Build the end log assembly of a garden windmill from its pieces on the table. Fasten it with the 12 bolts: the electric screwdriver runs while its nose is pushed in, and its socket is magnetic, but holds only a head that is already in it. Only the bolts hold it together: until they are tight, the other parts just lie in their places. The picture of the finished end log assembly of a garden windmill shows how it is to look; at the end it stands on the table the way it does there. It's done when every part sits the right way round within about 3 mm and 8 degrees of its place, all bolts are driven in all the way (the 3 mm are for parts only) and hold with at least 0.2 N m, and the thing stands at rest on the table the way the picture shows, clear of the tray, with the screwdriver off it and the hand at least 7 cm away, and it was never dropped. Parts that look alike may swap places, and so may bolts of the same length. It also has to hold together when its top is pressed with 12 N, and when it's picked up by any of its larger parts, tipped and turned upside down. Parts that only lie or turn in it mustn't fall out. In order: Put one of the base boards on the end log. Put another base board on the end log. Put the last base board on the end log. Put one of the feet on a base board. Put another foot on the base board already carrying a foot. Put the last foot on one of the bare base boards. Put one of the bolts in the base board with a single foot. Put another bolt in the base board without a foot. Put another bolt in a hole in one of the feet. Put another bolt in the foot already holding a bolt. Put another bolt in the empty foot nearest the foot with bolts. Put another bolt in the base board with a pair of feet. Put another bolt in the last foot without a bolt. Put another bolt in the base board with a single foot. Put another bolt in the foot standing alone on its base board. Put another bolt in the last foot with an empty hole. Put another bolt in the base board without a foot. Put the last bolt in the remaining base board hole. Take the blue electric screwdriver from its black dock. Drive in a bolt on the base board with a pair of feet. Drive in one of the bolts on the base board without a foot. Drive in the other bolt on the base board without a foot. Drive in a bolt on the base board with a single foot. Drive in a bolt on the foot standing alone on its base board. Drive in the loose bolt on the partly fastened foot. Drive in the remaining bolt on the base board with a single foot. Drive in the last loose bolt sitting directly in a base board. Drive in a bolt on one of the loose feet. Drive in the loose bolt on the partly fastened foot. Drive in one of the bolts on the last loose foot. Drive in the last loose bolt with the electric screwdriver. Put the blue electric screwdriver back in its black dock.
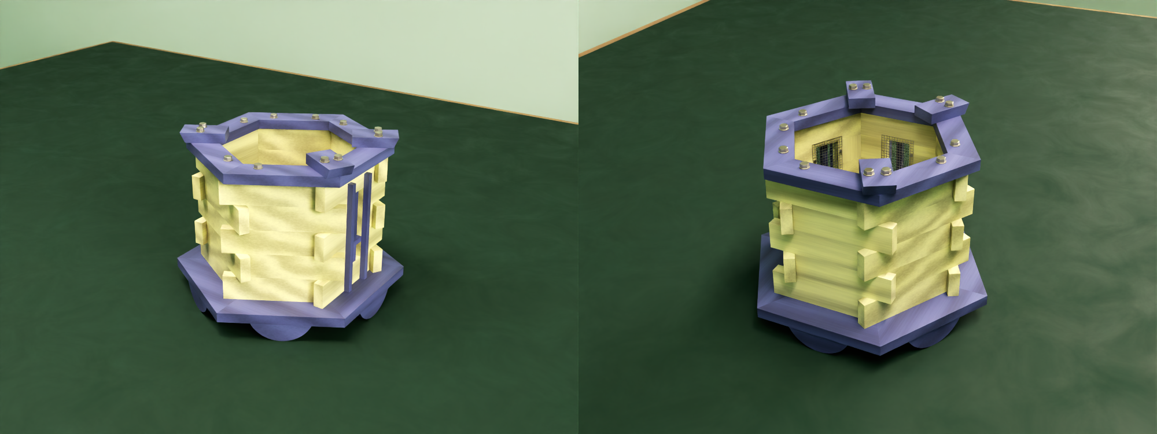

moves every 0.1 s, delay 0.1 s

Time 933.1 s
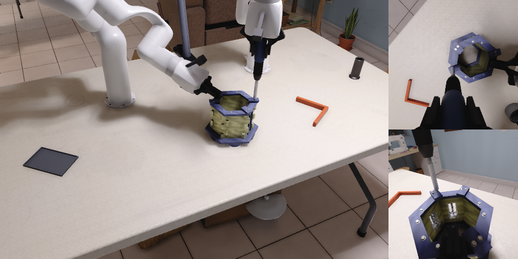C538 R518668508584535458452511413000e396574527 L549625500500600501405500531034e570566605

L500506500
hold
L500504500
L500505500
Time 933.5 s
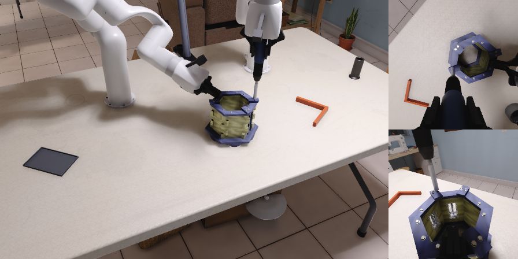C538 R518668508584535458452511413000e396574527 L549625500500600501405500531034e570566605

L500506500
hold
hold
hold
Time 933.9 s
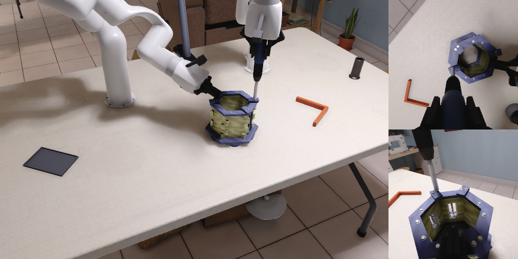C538 R518668508584535458452511413000e396574527 L549626500500600501405500531034e570566605

hold
hold
L500505500
L500506500
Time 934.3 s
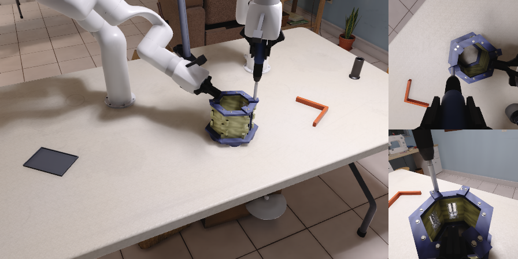C538 R518668508584535458452511413000e396574527 L549626500500600501405500531034e570566605

hold
L500506500
L500506500
hold
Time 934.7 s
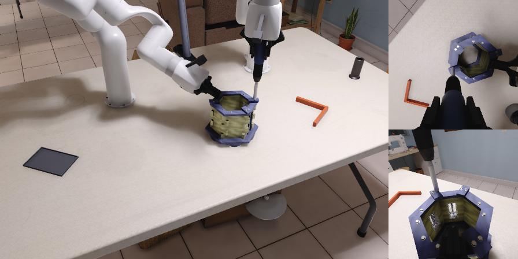C538 R518668508584535458452511413000e396574527 L549626500500600501405500531034e570566605

L500506500
L500507500
hold
hold
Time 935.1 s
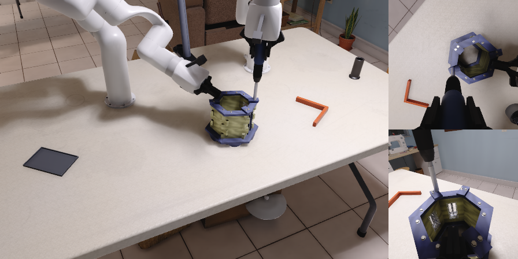C538 R518668508584535458452511413000e396574527 L549626500500600501405500531034e570566605

hold
L500507500
hold
hold
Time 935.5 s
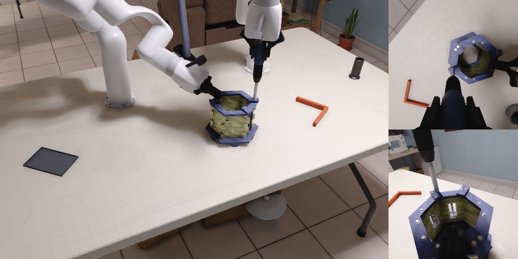C538 R518668508584535458452511413000e396574527 L549627500500600501405500531034e570566605

hold
hold
hold
L500507500
